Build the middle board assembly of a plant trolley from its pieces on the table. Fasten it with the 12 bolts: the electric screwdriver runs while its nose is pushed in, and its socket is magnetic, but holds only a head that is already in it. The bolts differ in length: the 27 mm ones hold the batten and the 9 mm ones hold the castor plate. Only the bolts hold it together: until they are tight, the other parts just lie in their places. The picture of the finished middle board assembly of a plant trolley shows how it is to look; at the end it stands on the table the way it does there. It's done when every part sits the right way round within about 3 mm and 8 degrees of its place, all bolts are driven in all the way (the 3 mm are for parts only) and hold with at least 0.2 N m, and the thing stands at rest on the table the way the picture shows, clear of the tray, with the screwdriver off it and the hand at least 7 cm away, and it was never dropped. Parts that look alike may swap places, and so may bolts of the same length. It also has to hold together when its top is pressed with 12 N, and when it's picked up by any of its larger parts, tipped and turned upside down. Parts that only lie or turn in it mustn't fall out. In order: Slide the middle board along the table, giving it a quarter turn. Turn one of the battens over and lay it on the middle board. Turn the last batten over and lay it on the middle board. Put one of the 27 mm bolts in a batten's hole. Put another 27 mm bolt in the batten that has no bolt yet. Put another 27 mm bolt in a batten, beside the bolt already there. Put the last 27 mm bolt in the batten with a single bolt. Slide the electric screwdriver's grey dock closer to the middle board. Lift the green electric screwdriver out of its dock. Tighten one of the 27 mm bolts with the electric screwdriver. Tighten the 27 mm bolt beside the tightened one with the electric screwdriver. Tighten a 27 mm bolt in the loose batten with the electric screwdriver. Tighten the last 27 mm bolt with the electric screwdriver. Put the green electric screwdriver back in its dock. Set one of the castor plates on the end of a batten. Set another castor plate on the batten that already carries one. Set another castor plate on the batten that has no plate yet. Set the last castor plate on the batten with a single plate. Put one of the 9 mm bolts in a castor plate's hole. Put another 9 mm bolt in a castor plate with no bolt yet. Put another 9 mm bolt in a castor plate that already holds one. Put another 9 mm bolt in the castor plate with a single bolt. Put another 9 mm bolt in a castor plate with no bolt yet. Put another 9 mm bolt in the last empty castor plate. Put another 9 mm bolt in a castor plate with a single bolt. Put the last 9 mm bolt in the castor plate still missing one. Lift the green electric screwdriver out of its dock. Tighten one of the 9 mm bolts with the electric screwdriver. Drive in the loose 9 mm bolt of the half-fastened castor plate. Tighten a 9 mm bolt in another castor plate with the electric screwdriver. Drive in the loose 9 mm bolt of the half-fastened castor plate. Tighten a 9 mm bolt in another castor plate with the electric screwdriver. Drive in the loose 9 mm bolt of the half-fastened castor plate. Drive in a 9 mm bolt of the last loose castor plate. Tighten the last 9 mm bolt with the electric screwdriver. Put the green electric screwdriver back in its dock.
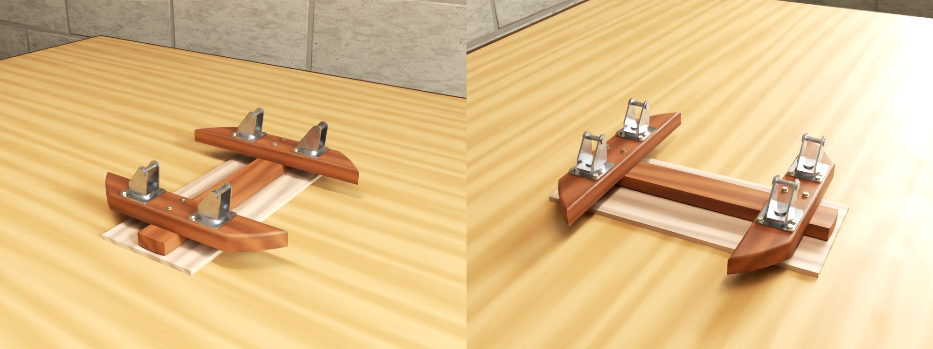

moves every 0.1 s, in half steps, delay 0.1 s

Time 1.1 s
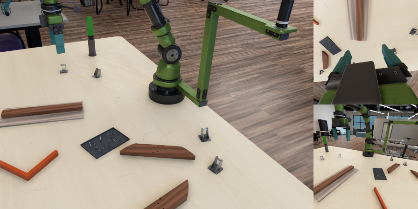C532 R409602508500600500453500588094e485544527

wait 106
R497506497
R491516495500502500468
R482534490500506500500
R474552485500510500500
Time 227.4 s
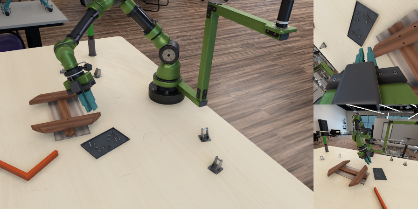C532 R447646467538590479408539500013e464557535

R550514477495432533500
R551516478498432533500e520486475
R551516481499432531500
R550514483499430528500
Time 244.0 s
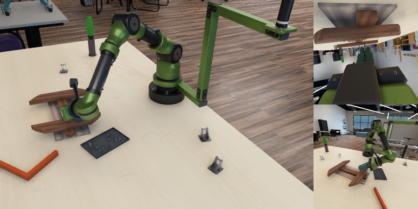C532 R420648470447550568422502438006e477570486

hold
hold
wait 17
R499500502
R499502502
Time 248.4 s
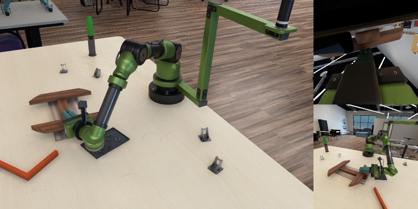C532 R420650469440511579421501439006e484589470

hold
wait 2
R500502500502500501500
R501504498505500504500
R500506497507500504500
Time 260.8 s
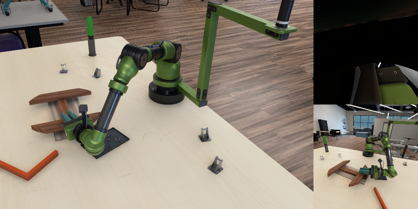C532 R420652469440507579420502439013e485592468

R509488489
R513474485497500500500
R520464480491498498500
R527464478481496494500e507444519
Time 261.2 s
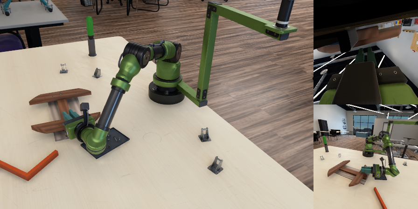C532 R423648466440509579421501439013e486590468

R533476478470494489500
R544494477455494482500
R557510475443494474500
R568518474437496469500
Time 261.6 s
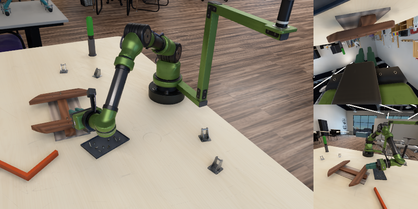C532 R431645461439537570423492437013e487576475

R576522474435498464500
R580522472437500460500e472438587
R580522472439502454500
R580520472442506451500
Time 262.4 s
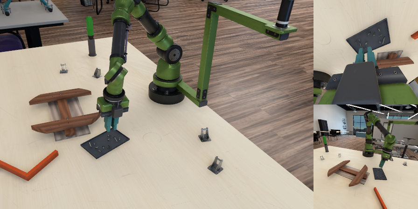C532 R466653449490599507413495450013e477553508

R518522495490502484500
R506514500
hold
hold
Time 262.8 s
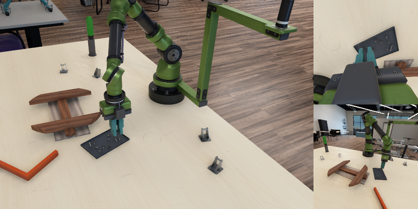C532 R470657448501600500412501452013e472555512

R498500499
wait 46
R499502502500500500497
R496508507500500500507
R492516515500498500500
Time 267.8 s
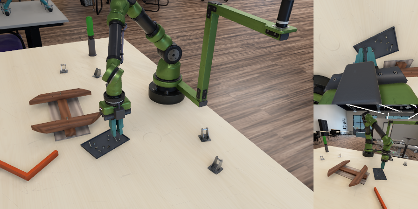C532 R469657448501600500413501452013e472555512

R490526520
R487530523
R489530522500498500500
R491526516
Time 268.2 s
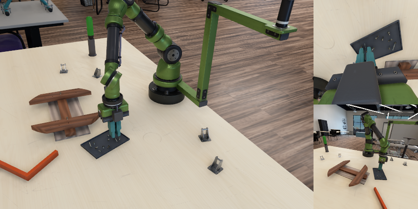C532 R467662453501600500413501451010e470556513

R495520509e487510499
R497514503
R500508503
hold
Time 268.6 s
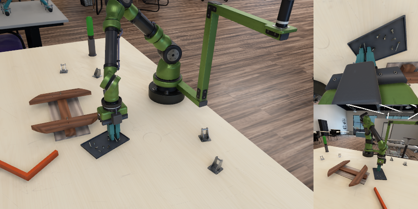C532 R466667455501600500413501450010e468558513

R500500500
hold
R500500500500500500490
hold
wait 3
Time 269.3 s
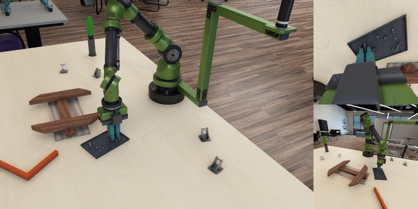C532 R466667455501600500413501450008e468558513

hold
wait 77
R500494500
R499484502
R492472503500508497500
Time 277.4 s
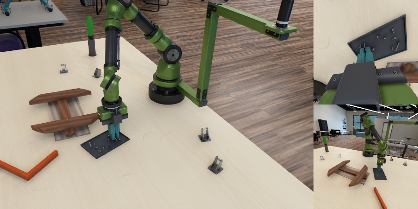C532 R466666455501600500413501450006e468558513

R483462507500520494500
R469460510498536490500
R457464515496552483500
R447468520497564479500
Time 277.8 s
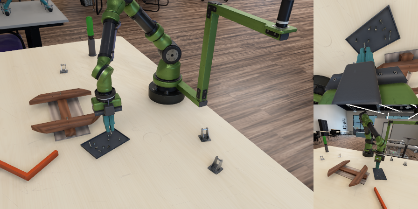C532 R461658457506600498405505469006e469555518

R439472524497570476500
R438474528498574475500e477512544
R438474534500574473500
R439476537501572472500
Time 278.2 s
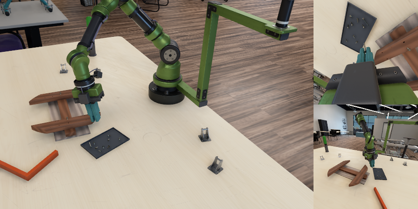C532 R448651462522597489405523521006e466556528

R437478538502572470500
R439480542504572469500
R439482545505572467500
R441482549503570466500
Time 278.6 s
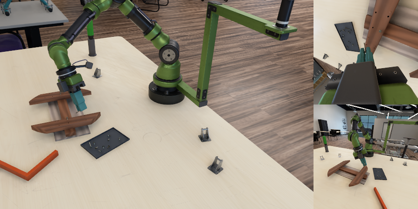C532 R434646471534591475438541567006e462559536

R441482552505568464500
R443482556505568461500
R445484556505568461500
R448488559504566459500e484528539
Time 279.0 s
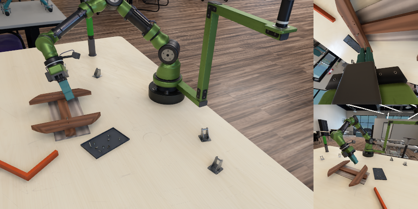C532 R421642483541581458494549587006e459563542

R450492563504564456500
R452494567504564453500
R452496570503562452500
R457498574501558453500
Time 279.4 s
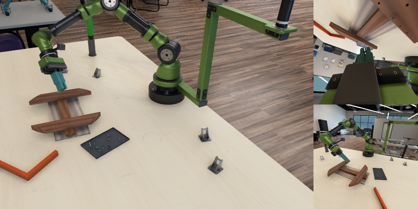C532 R410640497541568439551538577006e455569550

R462500573500554452500
R469504566499546456500
R478512552499538462500
R485520535500528473500
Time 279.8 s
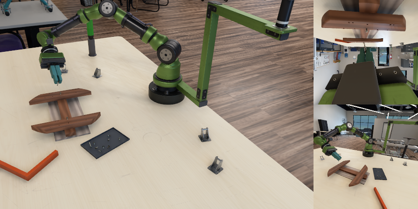C532 R403641512536554424585514551006e453577558

R490526523500518482500
R495528509499510489500
R501528498
R501520496
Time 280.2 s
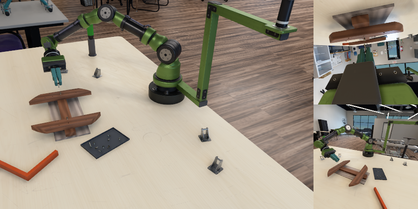C532 R401647517533549419592502539006e451583561

R501512496
R500506497
hold
hold
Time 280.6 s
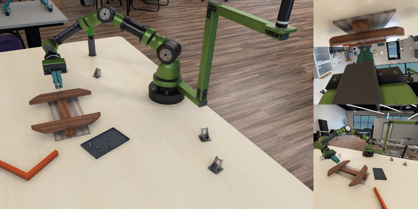C532 R401649516533549419592502540006e450584561

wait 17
R501504498500502497500
R504506498
R504508498
R501506498
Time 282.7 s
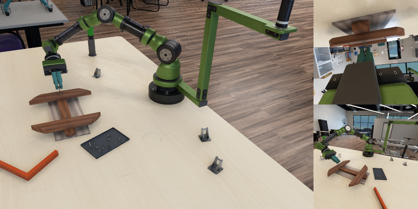C532 R401650516533549419592501539006e450584561

hold
R501502498
hold
hold
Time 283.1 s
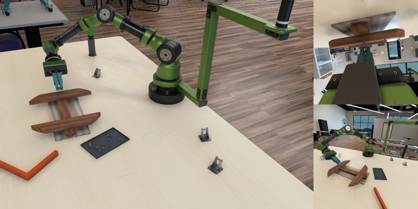C532 R402651515533549419592502539006e450584561

R501502498
R500502497
hold
R500502497497500497500
R501500498491500495500
R500500503483500493500
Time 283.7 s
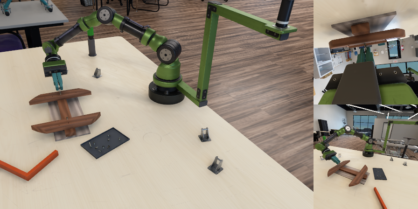C532 R401651515534547419592501539006e450585561

R499500504474500490500
R498500506471500488500
R498500506469500486500
R498500506471500488500
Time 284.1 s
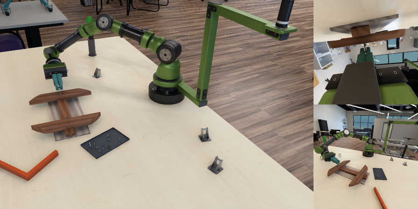C532 R401650516537529412592501539006e448594565

R498500506472500489500
R499500504480500493500
R500500503490500496500
R500500500
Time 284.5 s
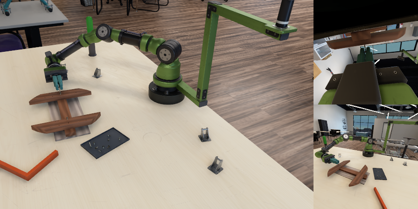C532 R401650518538511408592502538006e447606567

hold
hold
hold
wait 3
R500504500497500497500
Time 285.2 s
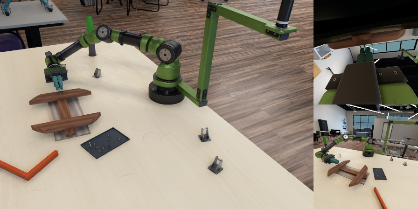C532 R401651518538510408592502538006e447607567

R500506500494500498500
R500508500
R500508500498500499514
R500506500498500499507
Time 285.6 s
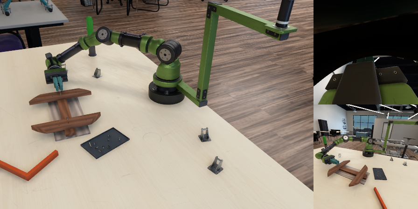C532 R401652518538507408592502538006e446609567

hold
hold
hold
hold
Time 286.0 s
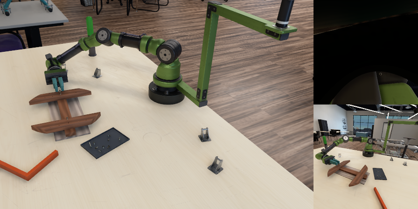C532 R401652518538507408592501538013e446611567

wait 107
R500498500
R498494506
R495488512
R494474513503500500500
R493460508506498500500
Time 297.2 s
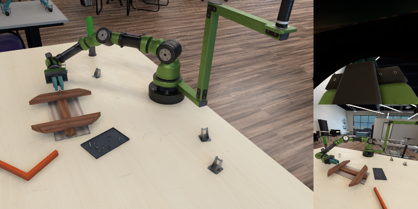C532 R400651519538507408592501538013e446610567

R499458489514494499500
R506462466523490499500
R515474441534486498500
R522486421544484499500
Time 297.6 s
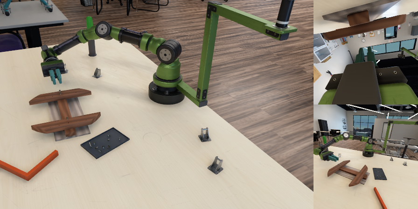C532 R400643517542516411591497542013e446601564

R530492409550484501500e504418429
R534496407551484505500
R538502408550486510500
R543504412549490511500
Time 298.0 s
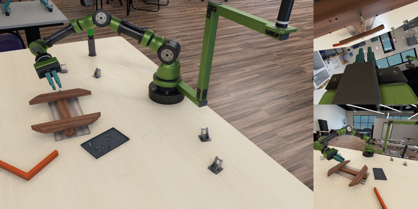C532 R406641498552546428585481549013e447584549

R546508415548492515500
R547512416547492520500
R550516419545494521500
R553518422543496524500
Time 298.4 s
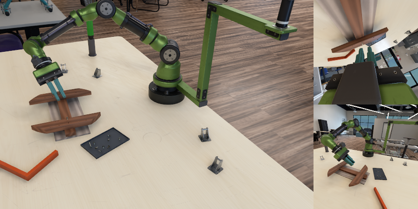C532 R416642478549574453585473546013e454569530

R556520424540498530500
R558522428536498532500
R559522432533500535500
R560524438529500536500
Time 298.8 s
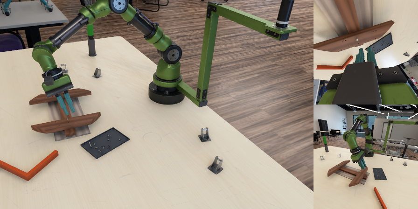C532 R428647462532593480589478540013e467559513

R562526442524500537500e563478449
R559528451518502534500
R542530468511502523500
R520528483505502512500
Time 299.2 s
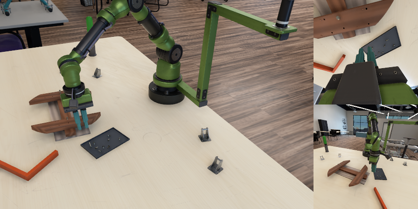C532 R441653449506600498593495537013e481555501

R507518495
hold
R500500500500500500500
hold
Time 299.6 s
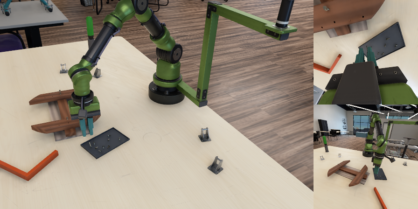C532 R444657447500600500593500536013e483555498

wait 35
R500500500500500500497
R503504497
R505510494500500500507
R506520487
R509530481
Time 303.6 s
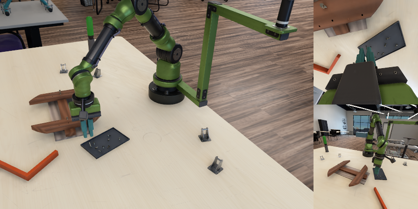C532 R445658446500600500593500536010e483556497

R509532481500502500500
R507530483
R505524488
R503518497
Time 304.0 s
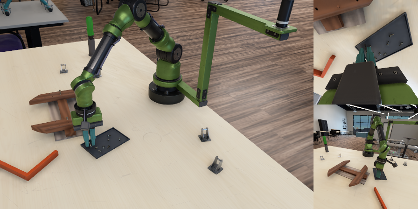C532 R447665442500600501593499536010e482560492

R500512500
R500514503500500500490
hold
hold
